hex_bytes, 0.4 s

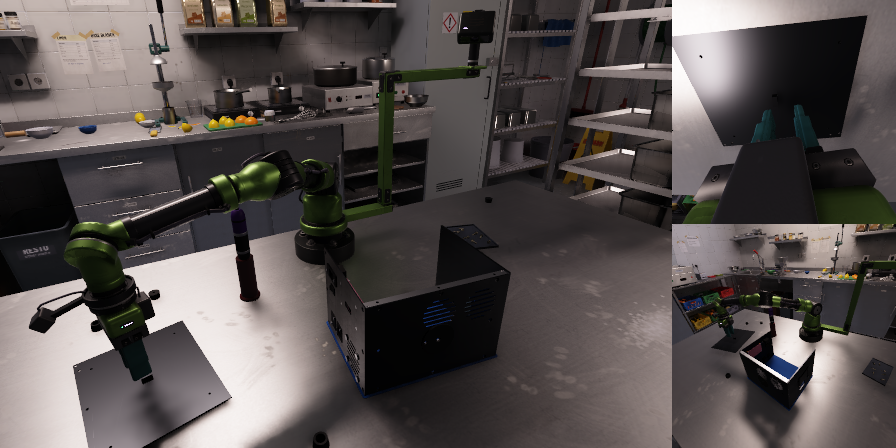R -343 460 471, 2 100 0, 69 -2 -73, 30. Camera 524, -1 42 91, 100 3 0

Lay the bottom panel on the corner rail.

79879C89E8257D98F9AF2
